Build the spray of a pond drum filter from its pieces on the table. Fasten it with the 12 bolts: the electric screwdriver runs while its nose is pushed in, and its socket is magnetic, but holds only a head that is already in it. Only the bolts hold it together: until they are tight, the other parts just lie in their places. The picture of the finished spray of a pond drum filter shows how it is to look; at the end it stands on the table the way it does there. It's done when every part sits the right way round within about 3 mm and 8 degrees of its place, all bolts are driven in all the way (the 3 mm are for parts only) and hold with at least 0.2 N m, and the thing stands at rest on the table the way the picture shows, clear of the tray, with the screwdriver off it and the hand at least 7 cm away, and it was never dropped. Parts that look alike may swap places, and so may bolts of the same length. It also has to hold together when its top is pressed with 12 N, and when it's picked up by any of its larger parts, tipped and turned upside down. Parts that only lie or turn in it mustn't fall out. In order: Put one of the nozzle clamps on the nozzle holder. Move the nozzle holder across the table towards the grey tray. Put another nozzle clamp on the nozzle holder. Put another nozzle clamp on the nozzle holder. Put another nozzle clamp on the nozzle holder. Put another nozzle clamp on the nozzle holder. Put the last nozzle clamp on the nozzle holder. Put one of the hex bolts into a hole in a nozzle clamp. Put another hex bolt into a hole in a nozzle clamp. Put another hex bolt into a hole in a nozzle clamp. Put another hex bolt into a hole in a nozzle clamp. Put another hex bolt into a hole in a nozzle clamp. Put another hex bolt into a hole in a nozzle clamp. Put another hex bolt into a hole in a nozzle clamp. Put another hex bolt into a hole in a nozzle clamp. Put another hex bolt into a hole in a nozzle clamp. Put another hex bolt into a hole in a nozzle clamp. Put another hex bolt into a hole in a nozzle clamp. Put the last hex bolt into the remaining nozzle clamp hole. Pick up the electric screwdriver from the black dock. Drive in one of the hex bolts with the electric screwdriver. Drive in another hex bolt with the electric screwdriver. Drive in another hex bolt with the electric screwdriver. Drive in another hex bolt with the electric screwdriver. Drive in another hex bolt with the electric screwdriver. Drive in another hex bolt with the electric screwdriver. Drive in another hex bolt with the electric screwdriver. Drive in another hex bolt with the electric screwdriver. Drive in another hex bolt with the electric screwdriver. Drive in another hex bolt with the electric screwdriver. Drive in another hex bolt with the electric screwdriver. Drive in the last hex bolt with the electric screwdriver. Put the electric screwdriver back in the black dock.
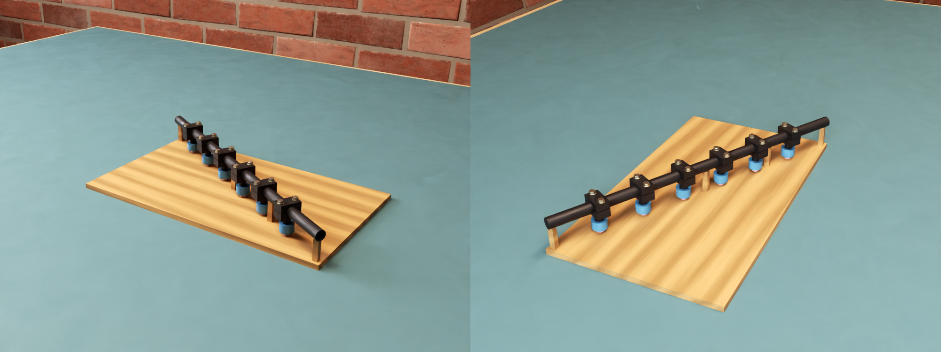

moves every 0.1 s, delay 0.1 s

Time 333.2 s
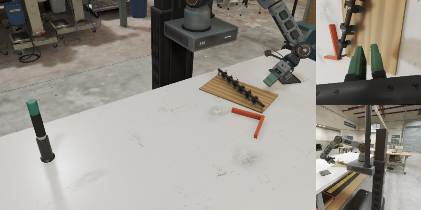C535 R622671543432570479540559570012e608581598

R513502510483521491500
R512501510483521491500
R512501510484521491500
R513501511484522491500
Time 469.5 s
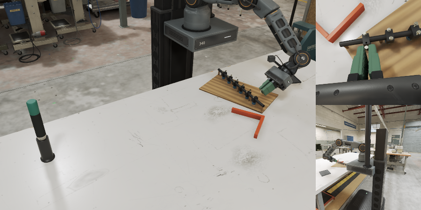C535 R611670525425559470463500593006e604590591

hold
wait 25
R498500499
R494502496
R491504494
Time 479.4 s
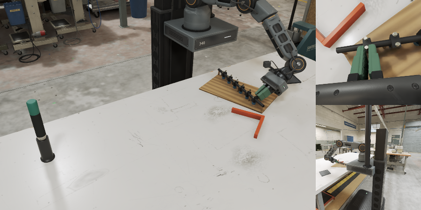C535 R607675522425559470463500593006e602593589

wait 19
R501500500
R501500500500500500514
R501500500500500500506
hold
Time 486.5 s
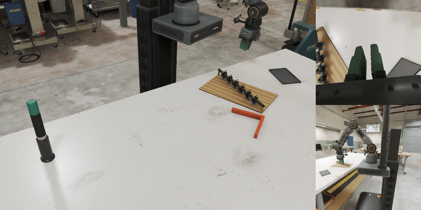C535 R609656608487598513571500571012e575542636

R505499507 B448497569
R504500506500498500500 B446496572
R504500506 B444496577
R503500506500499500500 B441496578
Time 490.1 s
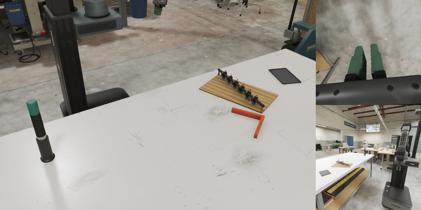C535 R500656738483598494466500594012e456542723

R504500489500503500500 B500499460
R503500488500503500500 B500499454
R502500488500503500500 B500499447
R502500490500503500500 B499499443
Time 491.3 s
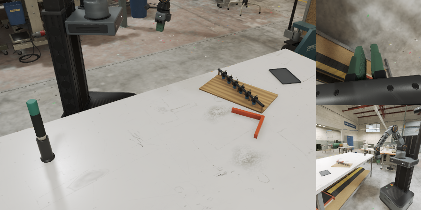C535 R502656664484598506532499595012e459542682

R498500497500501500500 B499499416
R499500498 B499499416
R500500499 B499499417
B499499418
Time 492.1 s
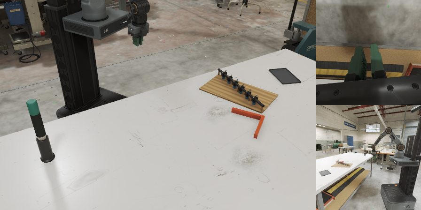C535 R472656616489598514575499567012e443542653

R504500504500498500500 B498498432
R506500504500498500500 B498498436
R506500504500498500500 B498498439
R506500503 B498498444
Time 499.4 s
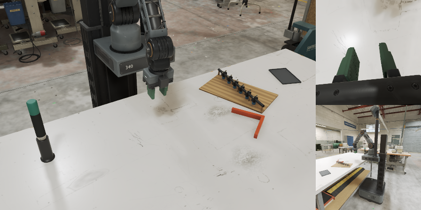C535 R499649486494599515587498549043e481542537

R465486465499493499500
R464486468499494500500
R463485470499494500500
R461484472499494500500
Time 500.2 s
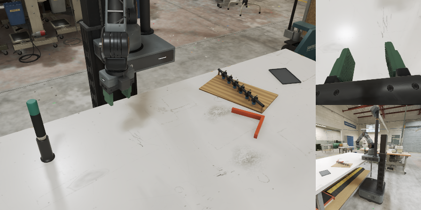C535 R466635459493599511576498565056e467547528

R456487480500495501500
R454488483500495501500
R451488486500495501500
R451489488500496501500
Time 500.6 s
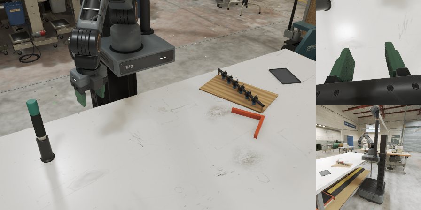C535 R447629450491599511570499571056e459552524

R452491490500496501500
R451492492500496501500
R450491494500496502500
R454492495501496502500
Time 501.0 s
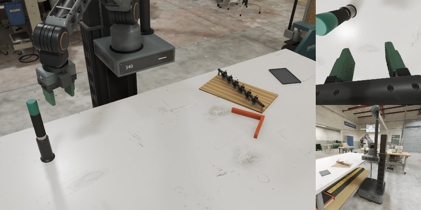C535 R425625445490599510565499576056e449559521

R462495496501497501500
R473498497
R482499498500499501500
R491500499
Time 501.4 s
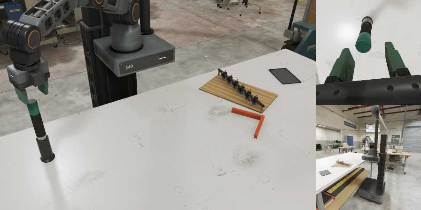C535 R408623443488599511562499578056e442567518

R497501500
R499500500
hold
hold
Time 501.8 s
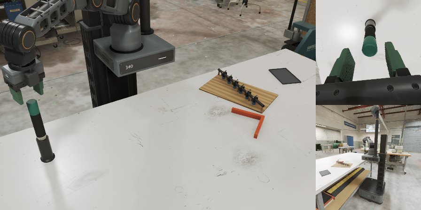C535 R405623443487599511562500579056e441569517

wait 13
R500502500
R500507500
R500513501
R499518501
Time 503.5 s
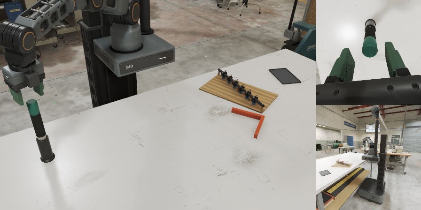C535 R406624443487599511562500579056e441569517

R499519501
R500521501
R500519500
R500515500
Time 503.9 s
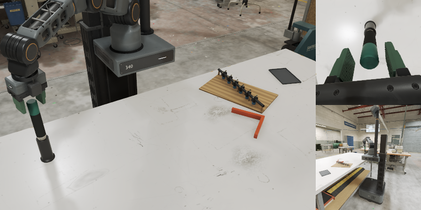C535 R405632443487599511562500579056e440570517

R500509500
R501506501
R501505500
hold
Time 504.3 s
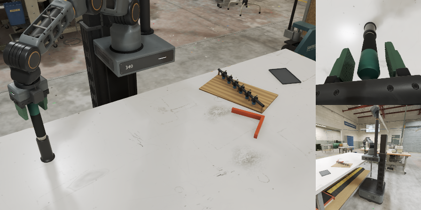C535 R405637443487599511562500579056e440571516

hold
R500500500500500500460
R500500500500500500460
R500500500500500500460
hold
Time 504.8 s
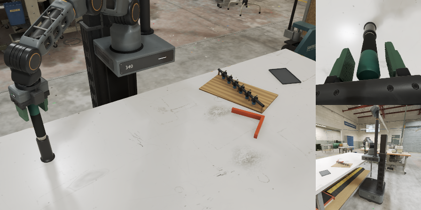C535 R406638443487599511562500579055e440572516

R500500501500500500460
R500500501500500500460
R500499500500500500467
hold
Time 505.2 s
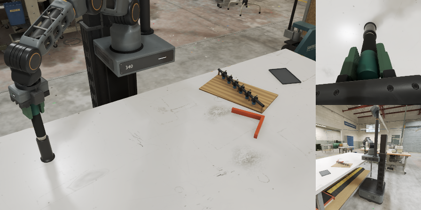C535 R405638443487599510562500579031e440571516

hold
R500495500
R500488500
R500478500
R500468500
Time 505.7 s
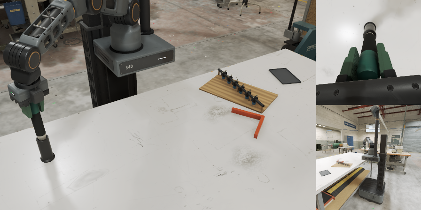C535 R405636443487599511562499579031e440571516

R500462500
R500462500
R500465500
R500468500
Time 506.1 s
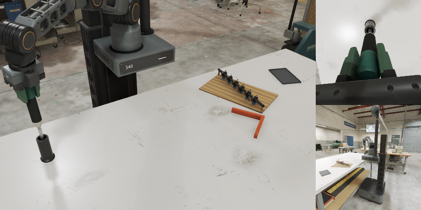C535 R405621443487599511562500579031e441568518

R500476500
R500485500
R500492500
hold
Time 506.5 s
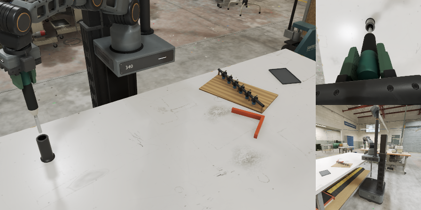C535 R405611443487599511562500579031e440568518

hold
R500499500
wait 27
R501498501
R503497503500501500500
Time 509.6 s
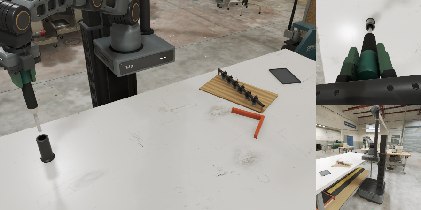C535 R405610443487599511561500579031e440569517

R507496505500502500500
R513497509500504500500
R518497513500506500500
R524498519500508500500
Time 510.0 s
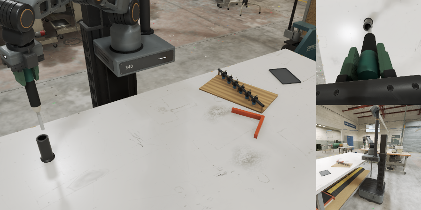C535 R408609445487599511564500577031e442563520

R529498523500510499500
R534499526500511499500
R537499528500513500500
R540500529501514500500
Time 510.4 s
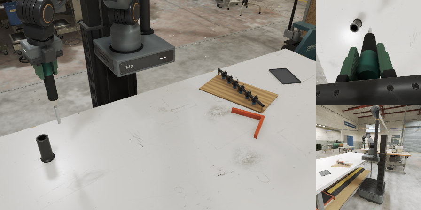C535 R420609455489599512575500567031e449548530

R542501530501514500500
R542502529500514500500
R543501530500514499500
R544500530500514499500
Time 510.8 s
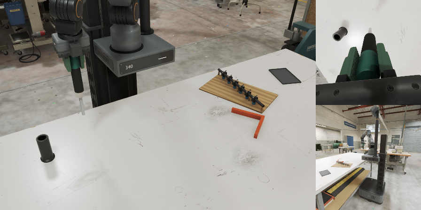C535 R438610468491599515587500549031e457537541

R544500529500514500500
R544500530501515499500
R543500530501515499500
R543501530500514500500
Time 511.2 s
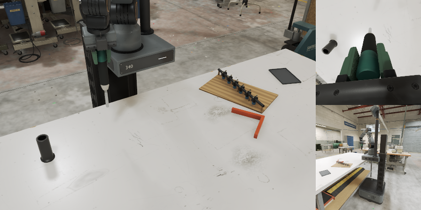C535 R458611482495599516596500529031e463531553

R543501530500514500500
R543501530501514499500
R542501530500514499500
R542501530500515499500
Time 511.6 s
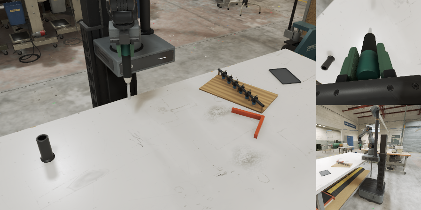C535 R476612495499599517600500507031e467527563

R543500530500515500500
R543501530501514500500
R544502530501514499500
R544502530500514499500
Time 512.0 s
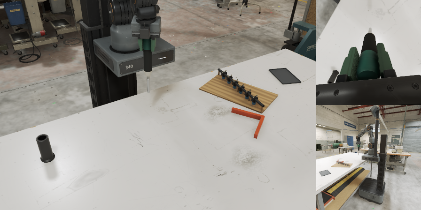C535 R495613509502598517599500485031e469525572

R545502530500514499500
R544503530500515499500
R543503530500515500500
R544502530500514500500
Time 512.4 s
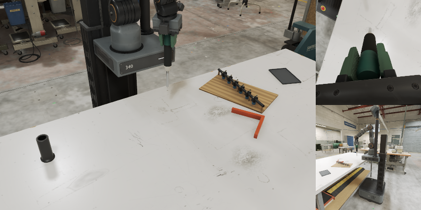C535 R514615523506599516593500464031e469524577

R544503530501514499500
R544503529501514499500
R544502529500514499500
R544502529500514500500
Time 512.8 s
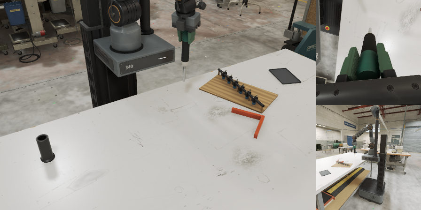C535 R532617537509598515583501444031e472525577

R544501529500514500500
R544502529500514499500
R544502529500515499500
R544502529500515499500
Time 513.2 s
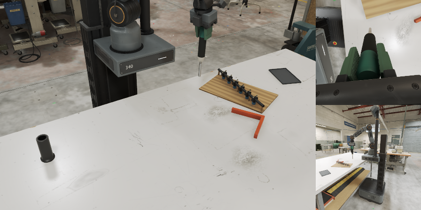C535 R551618550512599512569501428031e480526577

R544502530500514499500
R543504530500514499500
R541505529500513500500
R538504525501512500500
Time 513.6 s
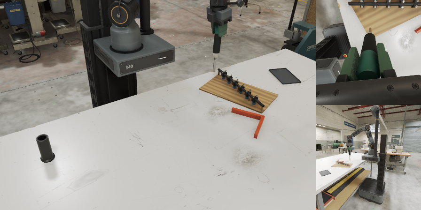C535 R569620563514599509552500414031e491529577

R531504520500510499500
R521503513500506499500
R513501507500503499500
R507500502
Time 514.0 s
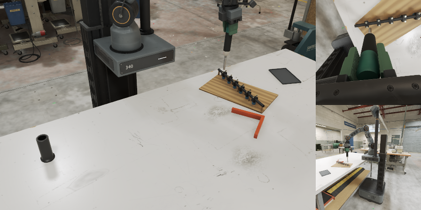C535 R582623573515599507539501408031e500533579

R503500500500500500500
hold
R500499500
hold
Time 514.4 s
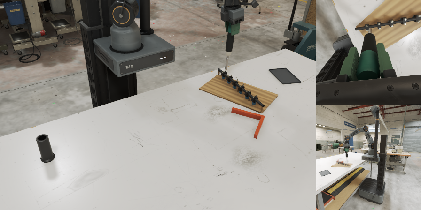C535 R583623573515599507538501407031e502534579

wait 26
R498500501
R495501504
R493502506
R493502505
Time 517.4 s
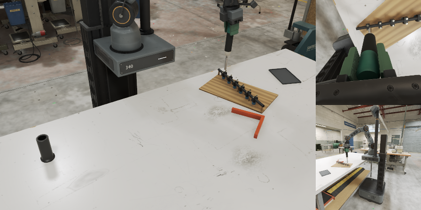C535 R582624575515599507538501407031e501533580

R495501503
R498501501
hold
R500501500
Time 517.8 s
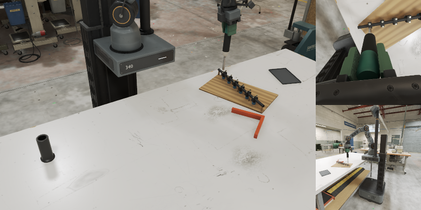C535 R581625576515599507538501407031e500533580

hold
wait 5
R500500500
R500501500
R499502500
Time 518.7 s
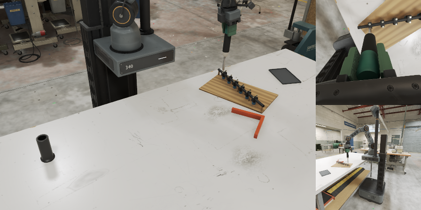C535 R581625576515599507538501407031e501533580

hold
R499501500
hold
R499501499
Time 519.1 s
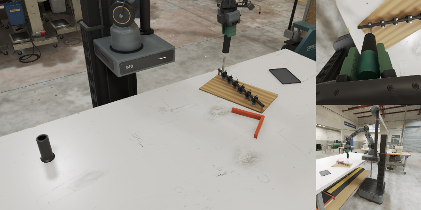C535 R580626576515599507538501407031e501533580

R500499500
R500499500
hold
hold
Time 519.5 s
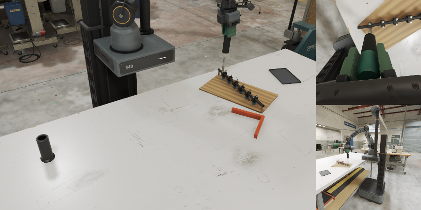C535 R580627576515599507538501407031e501533580

hold
hold
hold
R499501500
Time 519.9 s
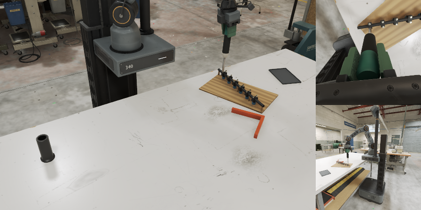C535 R580627576515599507538501407031e501533580

R499502499
R500504499
hold
hold
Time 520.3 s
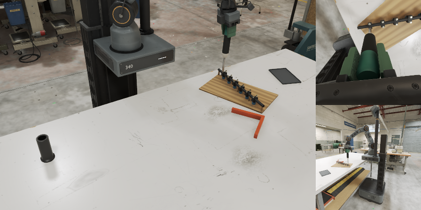C535 R580627576516599507538501407031e501533580

R499503500
R500503500
hold
hold
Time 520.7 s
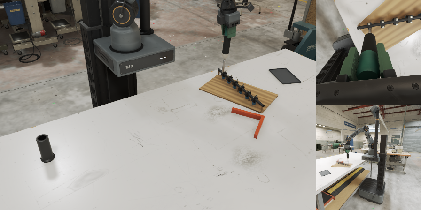C535 R580627575515599507538501407031e501533580

hold
hold
hold
R500503500
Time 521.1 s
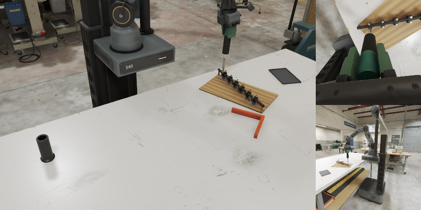C535 R580627575515599507538501407031e501533580

hold
R500503500
R499503500
R499504500
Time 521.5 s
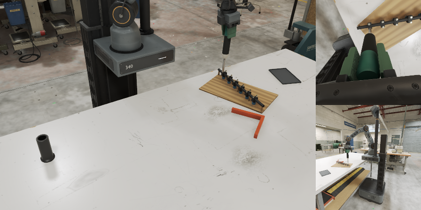C535 R580628575515599507538501407031e502533580

hold
hold
hold
R500503500
